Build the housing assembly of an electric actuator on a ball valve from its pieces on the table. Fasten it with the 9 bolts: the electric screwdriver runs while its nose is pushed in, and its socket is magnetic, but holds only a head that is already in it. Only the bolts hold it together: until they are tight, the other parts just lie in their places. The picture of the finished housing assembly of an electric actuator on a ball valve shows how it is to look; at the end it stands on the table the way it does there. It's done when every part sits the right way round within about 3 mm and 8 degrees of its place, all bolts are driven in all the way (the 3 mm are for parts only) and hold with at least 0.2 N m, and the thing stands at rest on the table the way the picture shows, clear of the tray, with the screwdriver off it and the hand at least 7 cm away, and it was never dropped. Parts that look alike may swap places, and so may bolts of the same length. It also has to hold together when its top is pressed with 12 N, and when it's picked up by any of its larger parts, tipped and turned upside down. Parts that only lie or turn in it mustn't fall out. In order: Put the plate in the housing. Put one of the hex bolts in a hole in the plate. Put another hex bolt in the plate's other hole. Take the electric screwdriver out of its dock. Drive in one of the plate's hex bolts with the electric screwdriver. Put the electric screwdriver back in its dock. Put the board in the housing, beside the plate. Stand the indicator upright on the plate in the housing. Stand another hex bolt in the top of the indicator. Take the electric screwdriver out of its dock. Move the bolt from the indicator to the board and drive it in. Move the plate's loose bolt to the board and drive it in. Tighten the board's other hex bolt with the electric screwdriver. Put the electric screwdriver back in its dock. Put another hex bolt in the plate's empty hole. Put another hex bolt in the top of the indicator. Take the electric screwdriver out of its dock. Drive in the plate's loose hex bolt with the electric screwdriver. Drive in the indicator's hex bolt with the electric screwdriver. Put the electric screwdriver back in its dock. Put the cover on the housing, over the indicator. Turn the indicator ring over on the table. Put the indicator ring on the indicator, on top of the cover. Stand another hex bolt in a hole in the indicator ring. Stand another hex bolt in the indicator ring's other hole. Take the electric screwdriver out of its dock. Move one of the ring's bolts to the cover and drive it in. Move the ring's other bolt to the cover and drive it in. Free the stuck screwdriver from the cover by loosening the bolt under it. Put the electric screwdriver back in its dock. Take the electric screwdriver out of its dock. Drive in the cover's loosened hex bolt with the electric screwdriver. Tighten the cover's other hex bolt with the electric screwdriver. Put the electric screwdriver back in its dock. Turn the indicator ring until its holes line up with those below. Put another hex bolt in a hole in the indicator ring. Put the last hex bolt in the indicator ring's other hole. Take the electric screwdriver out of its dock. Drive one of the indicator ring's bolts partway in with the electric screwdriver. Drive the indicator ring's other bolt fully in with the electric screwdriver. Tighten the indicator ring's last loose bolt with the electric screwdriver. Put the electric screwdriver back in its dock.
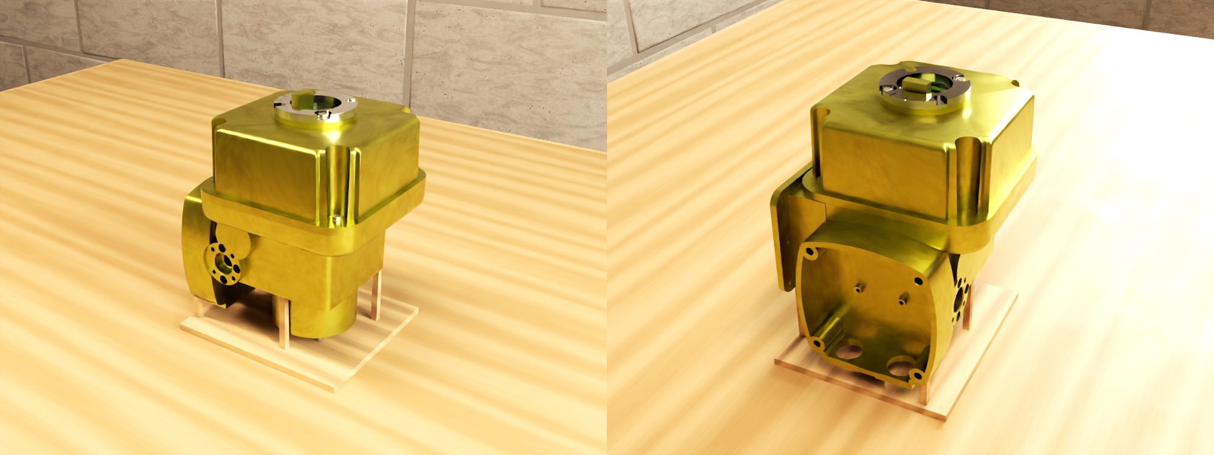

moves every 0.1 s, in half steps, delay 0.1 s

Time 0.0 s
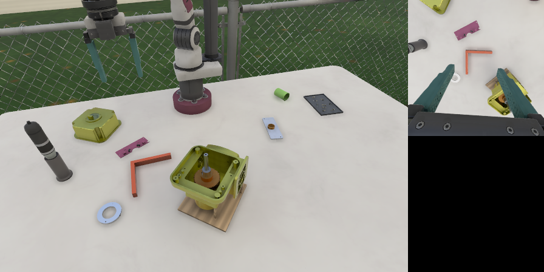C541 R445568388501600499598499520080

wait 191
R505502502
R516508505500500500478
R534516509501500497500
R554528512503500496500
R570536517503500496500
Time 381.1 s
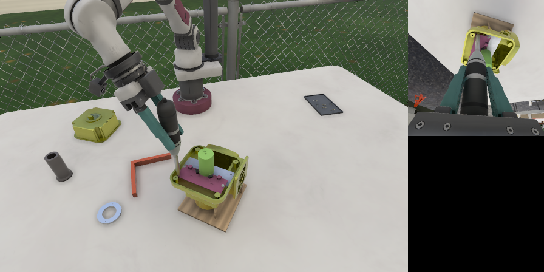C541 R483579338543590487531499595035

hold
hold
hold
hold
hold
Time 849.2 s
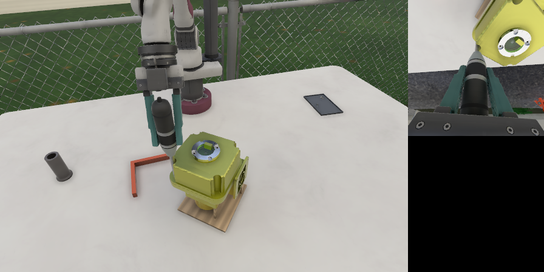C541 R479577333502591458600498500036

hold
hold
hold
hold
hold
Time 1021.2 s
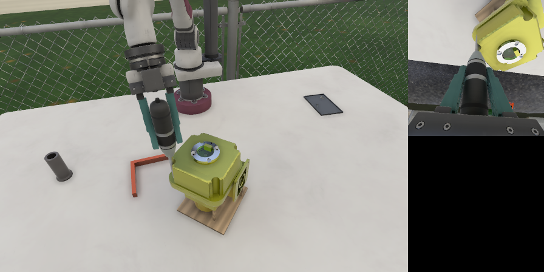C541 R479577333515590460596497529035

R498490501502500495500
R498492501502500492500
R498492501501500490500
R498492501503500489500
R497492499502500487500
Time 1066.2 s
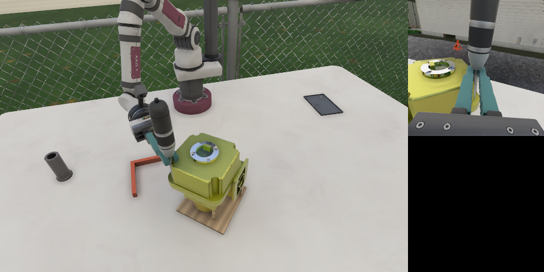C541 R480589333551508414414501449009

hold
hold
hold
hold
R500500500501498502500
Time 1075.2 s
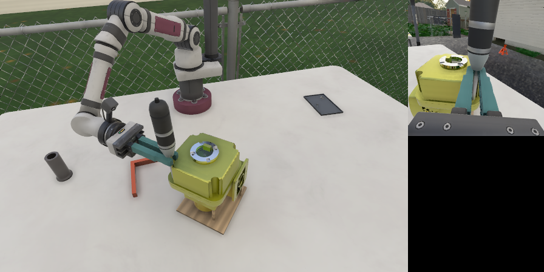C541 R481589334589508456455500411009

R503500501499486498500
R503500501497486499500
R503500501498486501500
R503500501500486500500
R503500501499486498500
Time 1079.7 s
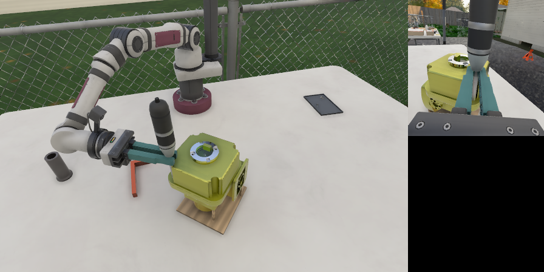C541 R481589335597508477477501403009

hold
hold
hold
hold
hold
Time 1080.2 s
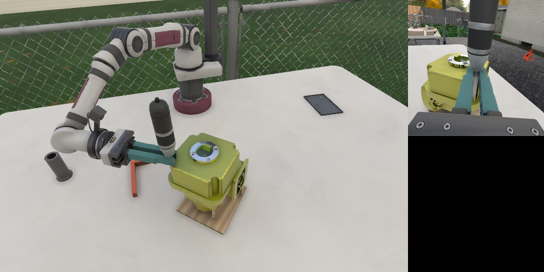C541 R481589335597508477477501403009

hold
hold
hold
hold
hold
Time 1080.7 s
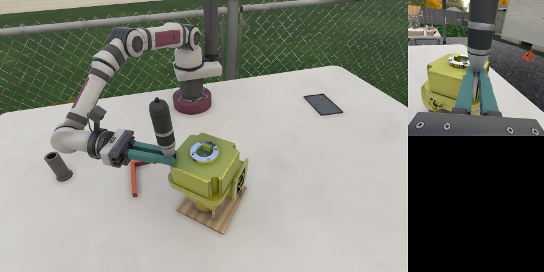C541 R481589335597508477477501403009

hold
hold
hold
hold
hold
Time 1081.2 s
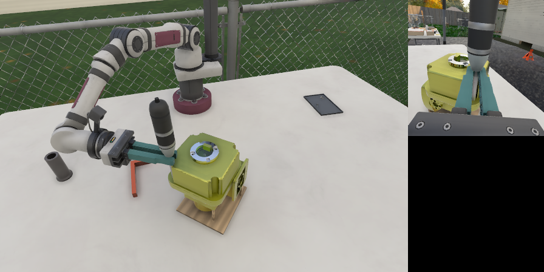C541 R481589335597508477477501403009

hold
hold
hold
hold
hold
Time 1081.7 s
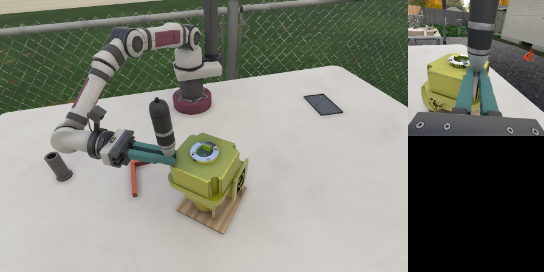C541 R481589335597508477477501403009

hold
hold
hold
hold
R503492501
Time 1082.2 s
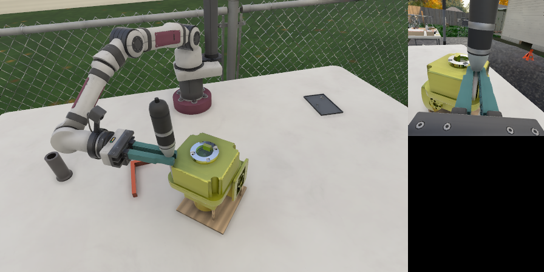C541 R481589335597508477477501403009

R502490499
hold
hold
hold
hold
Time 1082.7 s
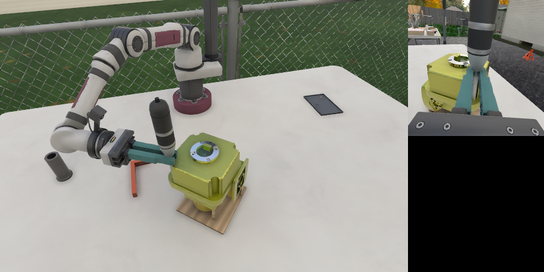C541 R482588335597509478477501403009

hold
hold
hold
R500492500
hold
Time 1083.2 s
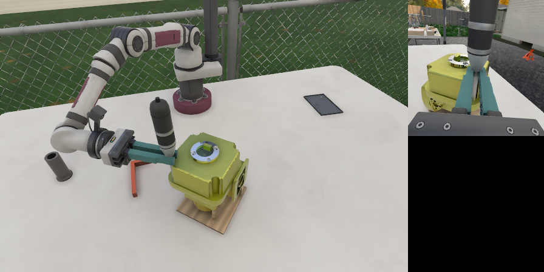C541 R482588335597509478477501403009

hold
hold
R500496500
R500502500
R501504502
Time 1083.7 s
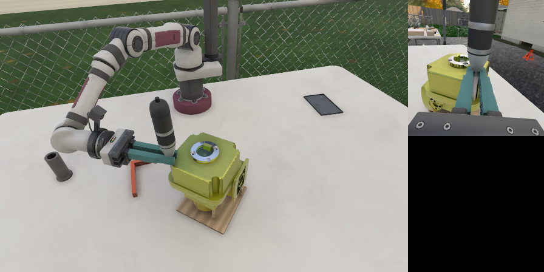C541 R481589335597508477477501403009

hold
hold
hold
hold
hold
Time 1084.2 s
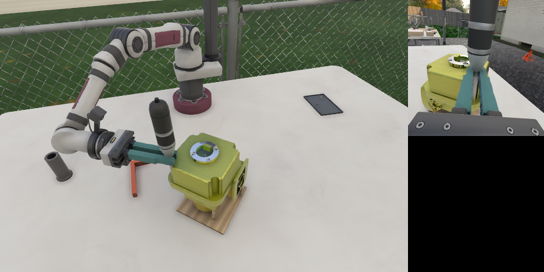C541 R481589335597508477477500403009

hold
hold
hold
hold
hold
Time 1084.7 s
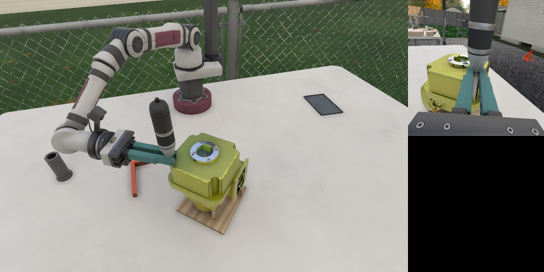C541 R481589335597508477477500403009

hold
hold
hold
hold
hold
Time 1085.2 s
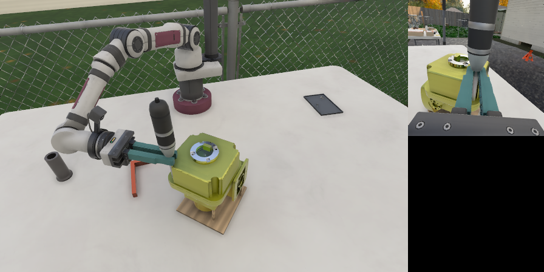C541 R481589335597508477477500403009

hold
hold
hold
hold
hold
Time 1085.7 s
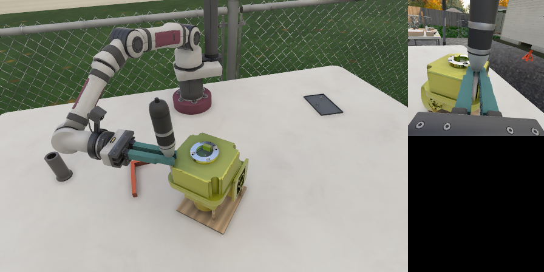C541 R482589335597508477477500403009

hold
hold
hold
hold
hold
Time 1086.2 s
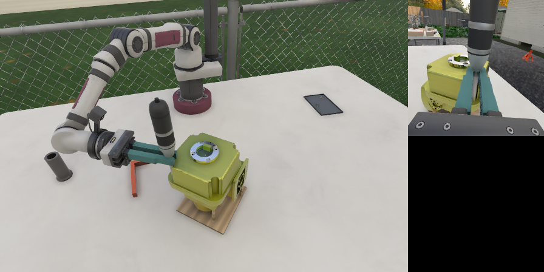C541 R481589335597508477477500403009

hold
hold
hold
hold
hold
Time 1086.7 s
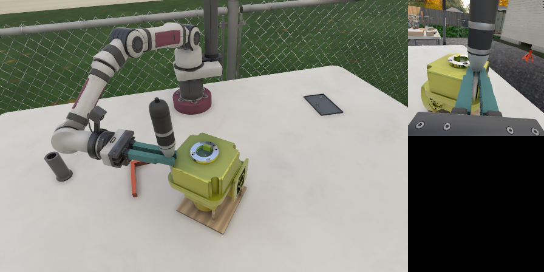C541 R481589335597508477477500403009

hold
hold
hold
hold
hold
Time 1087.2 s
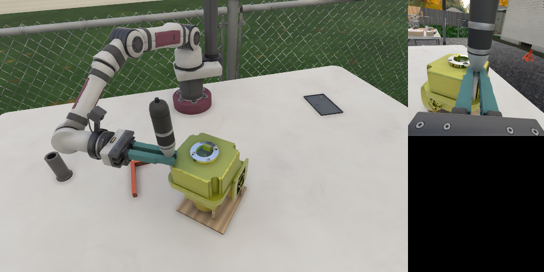C541 R482589335597508477477500403009

hold
hold
hold
hold
hold
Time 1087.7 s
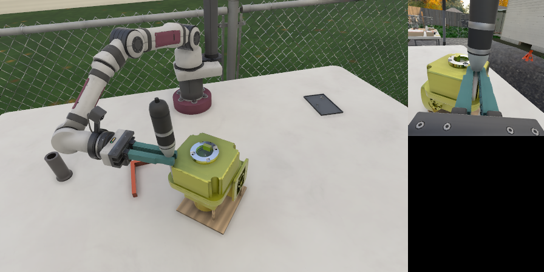C541 R482589335597508477477500403009

hold
hold
hold
hold
hold
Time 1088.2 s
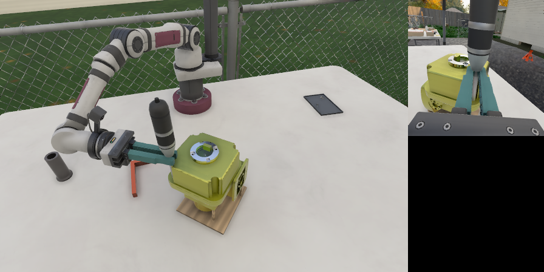C541 R482589335597508477477500403009

hold
hold
hold
hold
R501502502500500500517
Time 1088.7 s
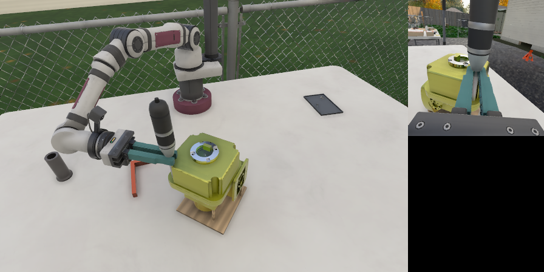C541 R482589335597508477477500403009

hold
hold
hold
hold
hold
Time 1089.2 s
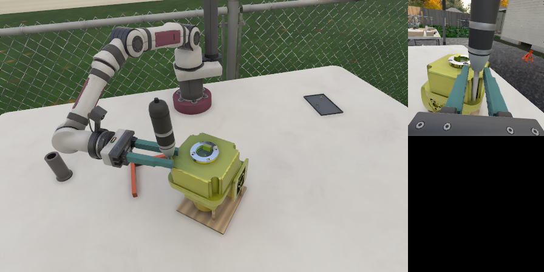C541 R482589335597508477477500403026

hold
hold
hold
hold
hold
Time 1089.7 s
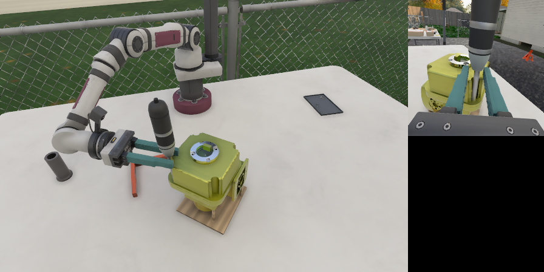C541 R482589335597508477477500403026

hold
hold
hold
hold
hold
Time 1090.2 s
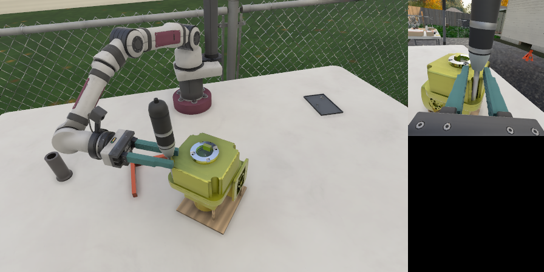C541 R482589335597508477477500403026

hold
hold
hold
hold
hold
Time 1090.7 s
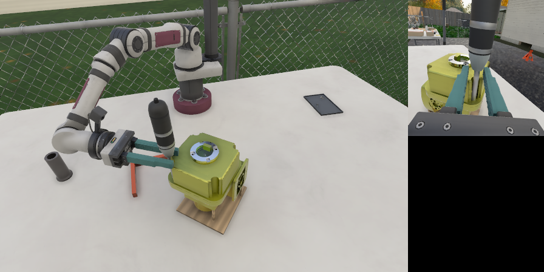C541 R482589335597508477477500403026

hold
hold
hold
hold
hold
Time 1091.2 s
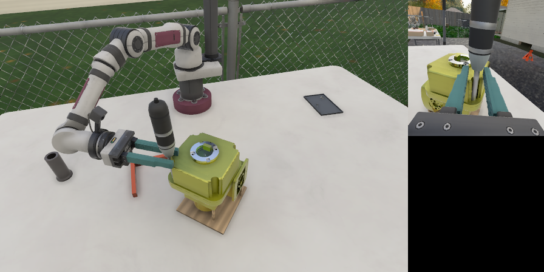C541 R482589335597508477477500403026

hold
hold
hold
hold
hold
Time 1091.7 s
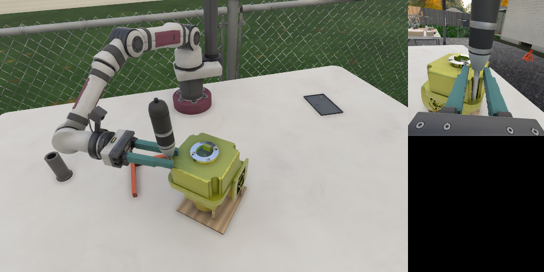C541 R482589335597508477477500403026

hold
hold
hold
hold
hold
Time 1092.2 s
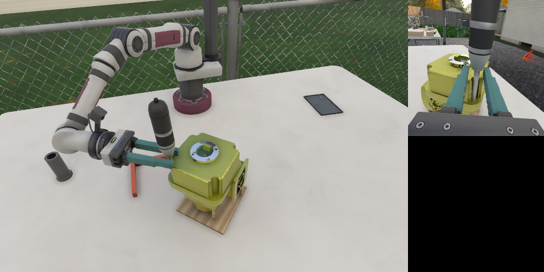C541 R482589335597508477477500403026

hold
hold
hold
hold
hold
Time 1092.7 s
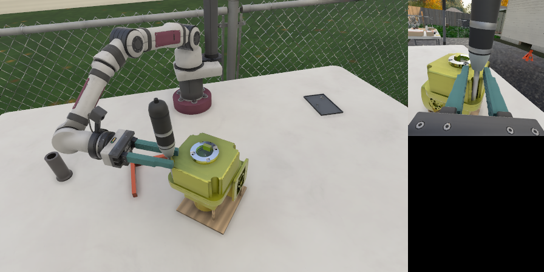C541 R482589335597508477477500403026

hold
hold
hold
hold
hold
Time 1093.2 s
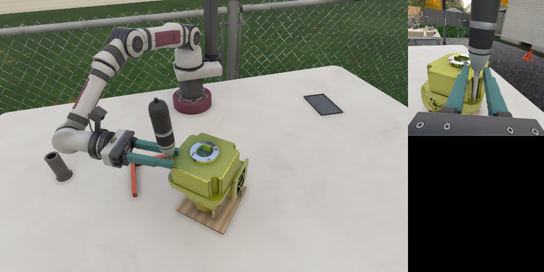C541 R482589335597508477477500403026

hold
hold
hold
hold
hold
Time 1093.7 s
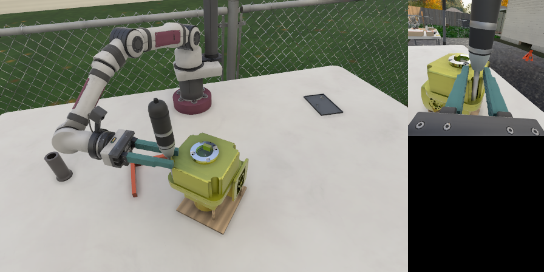C541 R482589335597508477477500403026

hold
hold
hold
hold
hold
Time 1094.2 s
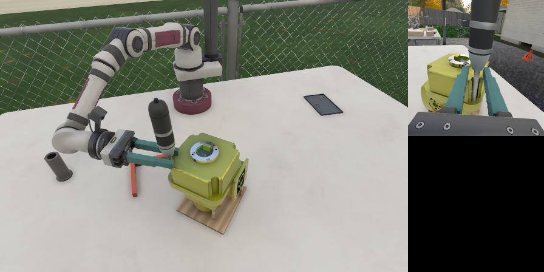C541 R482589335597508477477500403026

hold
hold
hold
hold
hold
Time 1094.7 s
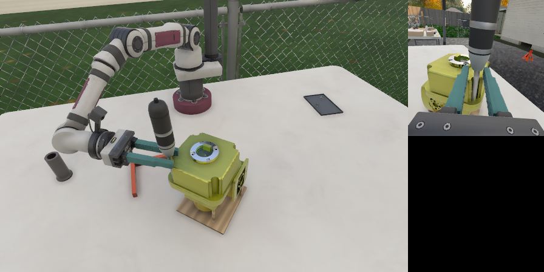C541 R482589335597508477477500403026

hold
hold
hold
hold
hold
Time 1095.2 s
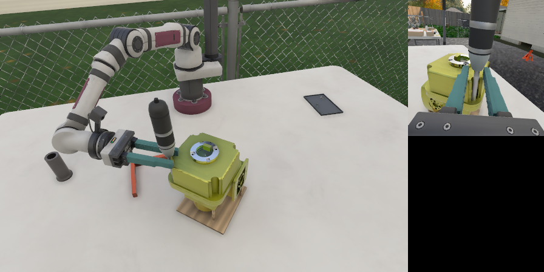C541 R482589335597508477477500403026

hold
hold
hold
hold
hold
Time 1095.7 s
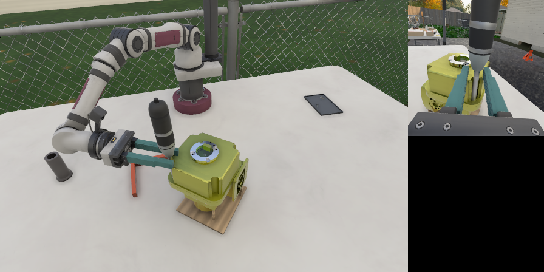C541 R482589335597508477477500403026

hold
hold
hold
hold
hold
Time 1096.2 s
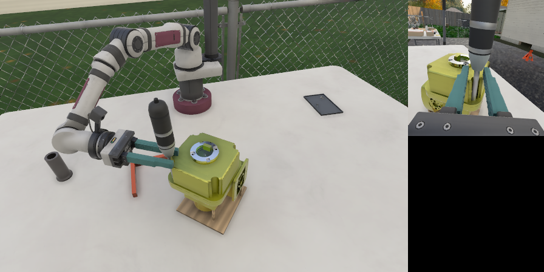C541 R482589335597508477477500403026

hold
hold
hold
hold
hold
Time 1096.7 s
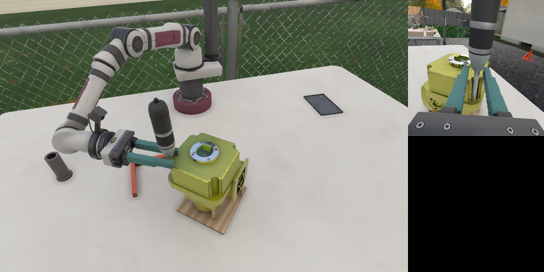C541 R482589335597508477477500403026

hold
hold
hold
hold
hold
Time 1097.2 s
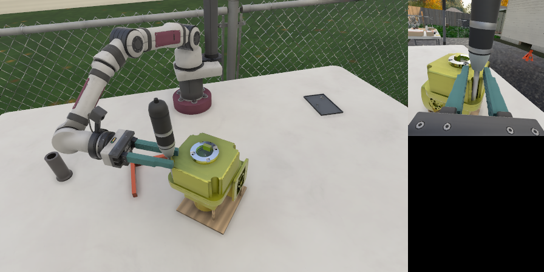C541 R482589335597508477477500403026

hold
hold
hold
hold
hold
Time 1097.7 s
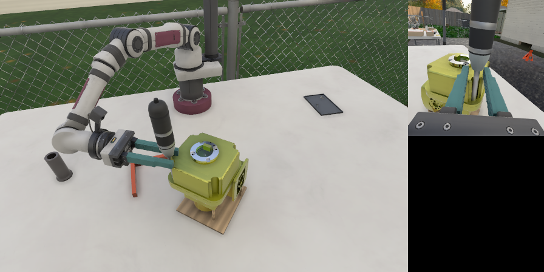C541 R482589335597508477477500403026

hold
hold
hold
hold
R500500500500500500496
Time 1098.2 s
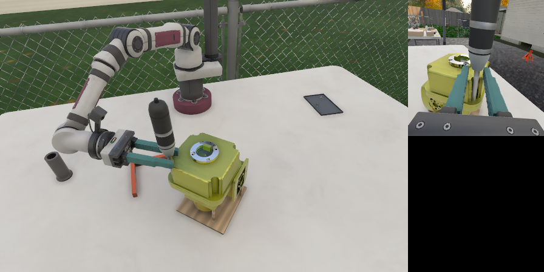C541 R482589335597508477477500403026

R499500498499508498500
R495502496497522495500
R495504496497532495500
R496502497498536496500
R498500496500536500500
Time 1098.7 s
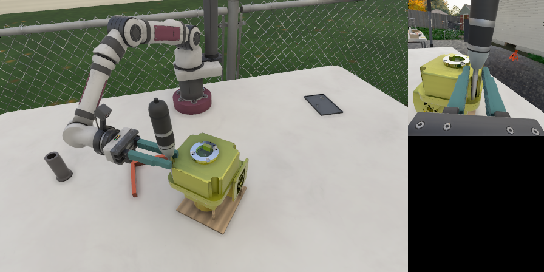C541 R481589334591504458458500409022

R500500496501536502500
R501500497500534500500
R499500498500534500500
R497500499500534500500
R499500498500536500500
